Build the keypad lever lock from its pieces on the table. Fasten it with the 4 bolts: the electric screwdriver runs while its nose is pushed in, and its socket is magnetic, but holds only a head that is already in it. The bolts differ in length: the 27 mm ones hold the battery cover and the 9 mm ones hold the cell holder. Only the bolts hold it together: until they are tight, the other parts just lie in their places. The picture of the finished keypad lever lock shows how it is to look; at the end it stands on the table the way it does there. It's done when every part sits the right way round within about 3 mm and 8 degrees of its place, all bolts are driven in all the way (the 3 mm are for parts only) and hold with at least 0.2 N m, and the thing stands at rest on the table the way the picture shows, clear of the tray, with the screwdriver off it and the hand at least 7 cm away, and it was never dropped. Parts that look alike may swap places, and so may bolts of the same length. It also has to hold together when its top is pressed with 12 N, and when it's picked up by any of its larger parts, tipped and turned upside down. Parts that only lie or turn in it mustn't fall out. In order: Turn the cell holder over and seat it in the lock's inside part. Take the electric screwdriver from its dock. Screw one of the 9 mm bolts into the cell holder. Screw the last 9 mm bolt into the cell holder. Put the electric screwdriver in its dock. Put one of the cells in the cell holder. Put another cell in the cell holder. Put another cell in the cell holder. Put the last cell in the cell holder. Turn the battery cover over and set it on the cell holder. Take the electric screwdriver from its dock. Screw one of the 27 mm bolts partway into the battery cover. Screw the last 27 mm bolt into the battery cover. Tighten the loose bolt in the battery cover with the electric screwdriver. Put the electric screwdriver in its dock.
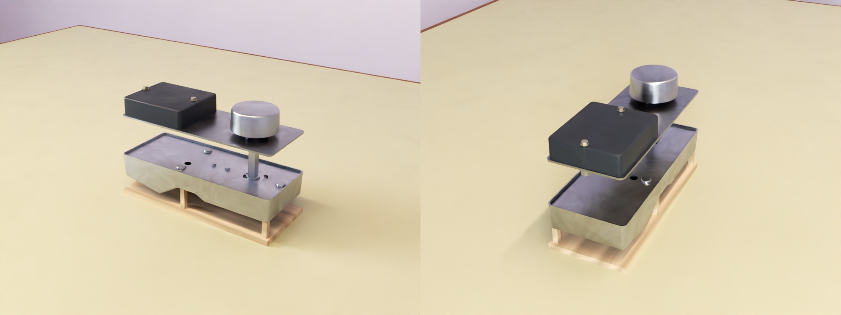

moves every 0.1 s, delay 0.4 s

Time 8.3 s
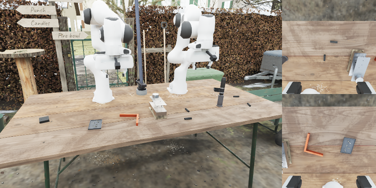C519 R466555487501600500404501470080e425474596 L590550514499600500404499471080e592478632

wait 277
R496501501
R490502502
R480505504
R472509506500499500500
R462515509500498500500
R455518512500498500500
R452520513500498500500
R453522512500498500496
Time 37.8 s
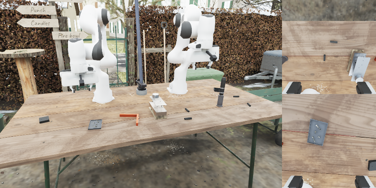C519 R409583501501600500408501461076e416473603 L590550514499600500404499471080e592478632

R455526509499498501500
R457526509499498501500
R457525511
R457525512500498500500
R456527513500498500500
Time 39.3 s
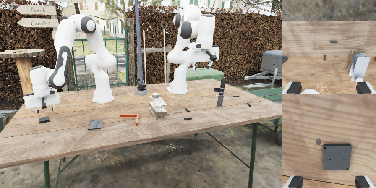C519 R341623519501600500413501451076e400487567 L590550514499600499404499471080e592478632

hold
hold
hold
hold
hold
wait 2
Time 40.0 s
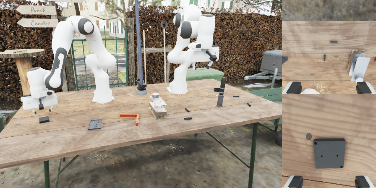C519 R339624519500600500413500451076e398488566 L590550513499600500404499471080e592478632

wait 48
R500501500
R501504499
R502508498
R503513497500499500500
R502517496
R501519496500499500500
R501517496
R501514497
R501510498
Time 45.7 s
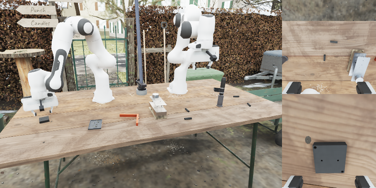C519 R339628518500600500413500450076e397491562 L590550514499600500404499471080e592478632

R500506500
R500502499
hold
hold
R500501501500500500497
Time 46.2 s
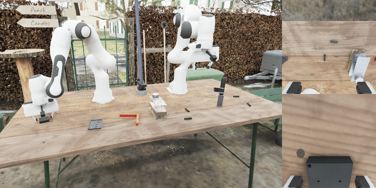C519 R340636517500600500414500449076e394495558 L590550514499600500404499471080e592478632

R500500500500500500497
R500500500500500500497
R500500500500500500497
hold
R500500500500500500497
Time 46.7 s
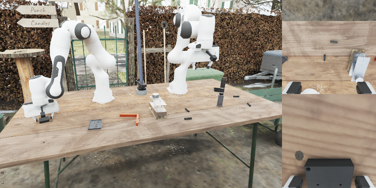C519 R340636517500600500414500449073e394495558 L590550514499600500404499471080e592478632

hold
R500500500500500500497
R500500500
R500500500500500500497
hold
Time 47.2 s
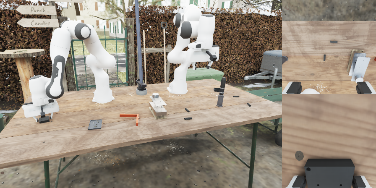C519 R340636517500600500414500449067e394495558 L590550513499600500404499471080e592478632

R500500500500500500497
hold
R500500500500500500497
hold
R500500500500500500497
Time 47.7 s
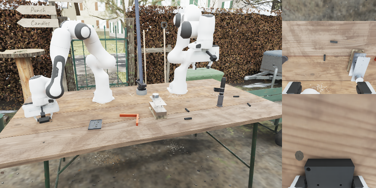C519 R340636517500600500414500449058e394495558 L590550514499600500404499471080e592478632

R500500500500500500497
R500500500500500500497
R500500500500500500497
R500500500500500500497
R500500500500500500497
R500500500500500500497
R500500500500500500497
R500500500500500500497
R500500500500500500497
R500500500500500500497
R500500500500500500497
R500500500500500500497
R500500500500500500497
R500500500500500500497
R500500500500500500497
R500500500500500500497
R500500500500500500497
R500500500500500500497
R500500500500500500497
R500500500500500500497
R500500500500500500497
R500500500500500500497
R500500500500500500497
R500500500500500500497
R500500500500500500497
R500500500500500500497
R500500500500500500497
R500500500500500500497
R500500500500500500497
R500500500500500500497
R500500500500500500497
R500500500500500500497
R500500500500500500497
R500500500500500500497
R500500500500500500497
R500500500500500500497
R500500500500500500497
R500500500500500500497
R500500500500500500497
R500500500500500500497
R500500500500500500497
R500500500500500500497
R500500500500500500497
R500500500500500500497
R500500500500500500497
R500500500500500500497
R500500500500500500497
R500500500500500500497
R500500500500500500497
R501497500500500500497 L497501502500500501500
R502494500500500500497 L493502505499500503500
R508487499500499499497 L487505509497500507500
R516482497501497497497 L483507512496500512500
R526476496501495494500 L479511515495500518500
R534474497502493492500 L476513517493500523496
R541473498502491490500 L476514518492500527500
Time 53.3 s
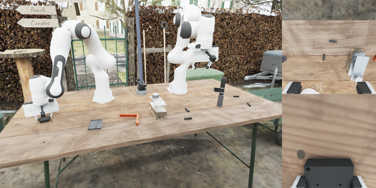C519 R340635517500600500414500449058e395494559 L589550514497600499404497471080e592477633

R546474500503490488500 L477513518491499528500
R549475500503490487500 L477513516491499528500
R551475499502490487500 L476514515491500528500
R553478499501490486500 L477515516491500529500
R554480500501490486500 L477515517492500529500
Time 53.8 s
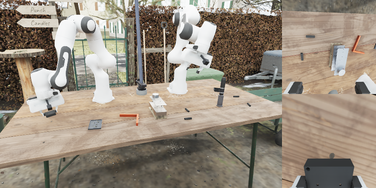C519 R357622515513599503421513439058e403483571 L576557523459590488414457474076e592474644

R555482501501490486500 L476514517492500528500
R555482502500490486500 L476514516492500528500
R555483503499490485500 L477515516492500528500
R554485505499490485500 L477516517492500528500
R553486504499491485500 L479515516493500524500
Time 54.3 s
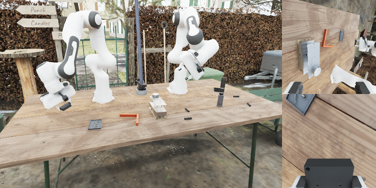C519 R382611515533594510437529428058e409478581 L565564531423559477443419483076e593474645

R551485504498491485500 L483513514494500519500
R552485504498491485500 L488510510496500513500
R553485504497492485500 L492508506498500508500
R554485505497492485500 L496505503
R553485504496493485500
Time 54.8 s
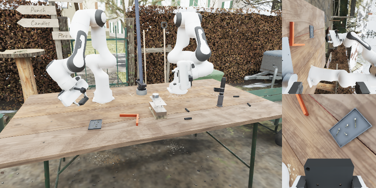C519 R413601517554582517462542417058e415475589 L552573541405510471491400498076e594477633

R553485505496493484500 L500500500
R553486507496493484500
R552485507496494484500
R551485507496494484500
R551485508495495484500
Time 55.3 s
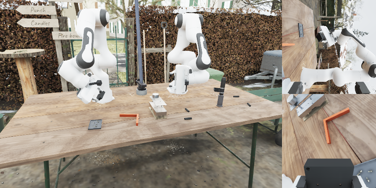C519 R438594519569569521484543411058e418474591 L549576543404499471501400501076e594479629

R552486509495495485500
R553487510495496485500
R553488510495496484500
R553489510494497484500
R553489510494497484500
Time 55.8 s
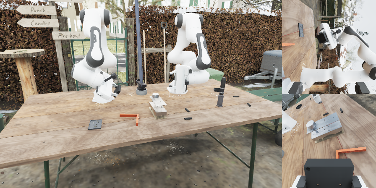C519 R465587522583550525507537407058e421474592 L549576543404499471500400500076e594479629

R552488511494498484500
R550490513494498484500
R550491514494499484500
R551492515495499485500
R550494514495499487500
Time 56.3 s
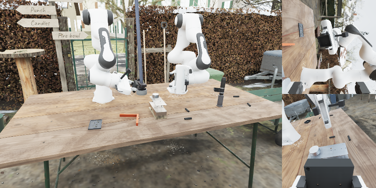C519 R493580527592529528522522405058e426475589 L549576543404500471500400500076e594479629

R547496513496500489500
R541498513497501492500
R535499512498501495500
R525500508
R516500504
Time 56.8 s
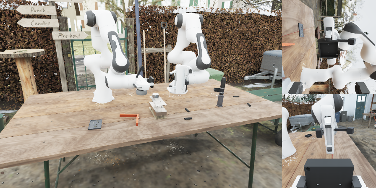C519 R520576535595507530530505405058e433478583 L549576543404500471500400500076e594479629

R507501501500500500497
R503501500500500500497
R500500499500501500497
R500499500500500500497
R500500500500500500497
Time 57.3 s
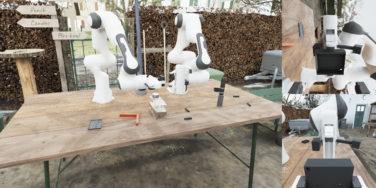C519 R536575540596500530530499404058e438480579 L549576543404500471500400500076e594479629

R500500500500500500497
R500500500500500500497
R500500500500500500497
R500500500500500500497
hold
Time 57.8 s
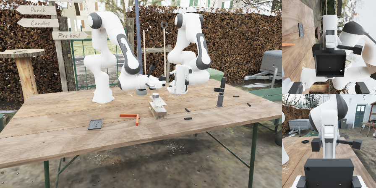C519 R537575540596500529529499404058e438480579 L549576543404499471500400500076e594479629

R500500500500500500497
R500500500500500500497
hold
hold
R500500500500500500497
R500500500500500500497
R500500500500500500497
R500500500500500500497
R500500500500500500497
R500500500500500500497
R500500500500500500497
R500500500500500500497
R500500500500500500497
R500500500500500500497
R500500500500500500497
R500500500500500500497
R500500500500500500497
R500500500500500500497
R500500500500500500497
R500500500500500500497
R500500500500500500497
R500500500500500500497
R500500500500500500497
R500500500500500500497
R500499500500500500497
R500499500500500500497
R500500500500500500497
R500501500500500500497
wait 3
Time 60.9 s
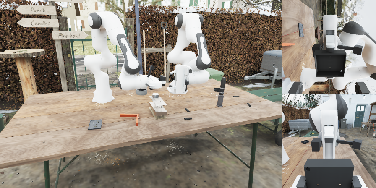C519 R537575540596500529529499404058e438480579 L549576543404499471500400500076e594479629

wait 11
R500499500500500500497
R500499500500500500497
R500500500500500500497
R500501500500500500497
hold
hold
L499500500
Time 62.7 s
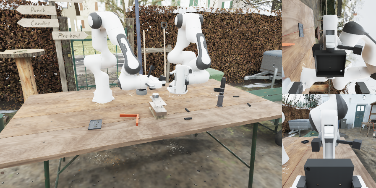C519 R537575540596500529529499404058e438480579 L549576543404499471500400500076e594479629

L496500499
L492500498
L488499497
L484499496
L481498495500501500500
L480498495
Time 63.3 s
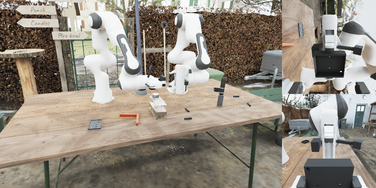C519 R537575540596500529529499404058e438480579 L547576543404500471500400500076e594479629

L483498495
R500499500500500500497 L487499497
R500499500500500500497 L492500498
R500500500500500500497
R500501500500500500497
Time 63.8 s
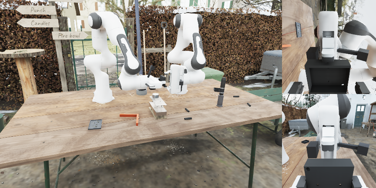C519 R537575540596500529529499404058e438480579 L538575540404499472500400500076e591479628

L500500500500500500497
L500500500500500500497
hold
L500500500500500500497
hold
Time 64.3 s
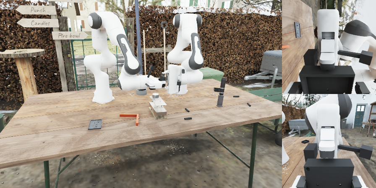C519 R537575540596500529529499404058e438480579 L536575540404500472500400500076e591480627

L500500500500500500497
hold
L500500500500500500497
hold
L500499500500500500497
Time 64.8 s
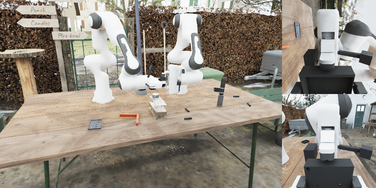C519 R537575540596500530529499404058e438480579 L535575540404499472500400500067e591480627

hold
L500499500500500500497
hold
L500499500500500500497
L500499500500500500497
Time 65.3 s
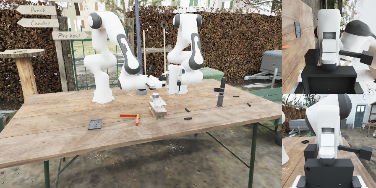C519 R537575540596499530530499404058e438480579 L536575540404500472500400500061e591480627

L500499500500500500497
R500501500500500500497 L500499500500500500497
R500501500500500500497 L500499500500500500497
L500499500500500501497
R500501500500500500497 L499499500500500501497
L499500500500500500497
hold
R500501500 L500500500500500500497
L500499500500500500497
R500501500500500501497 L500499500500500500497
R500501500500500501497 L500499500500500500497
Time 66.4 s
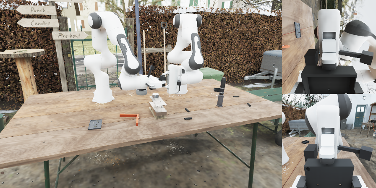C519 R537575540596499530530499404058e438480579 L536575540404500472500400500061e591480627

L500499500500500500497
L500500500500500500497
L500500500500500500497
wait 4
R500501500500500500497
R500501500500500500497
R500501500500500500497
R500501500500500500497
R500501500500500500497 L500499500500500500497
R500500500500500500497 L500499500500500500497
R500501500500500500497 L499499500500500501497
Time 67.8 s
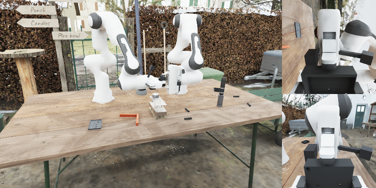C519 R537575540595499530530499405058e438480579 L536575540404500472500400500061e591480627

R500501500500500500497
hold
L500499500
L500499500500500500500
hold
R500501500500500500522
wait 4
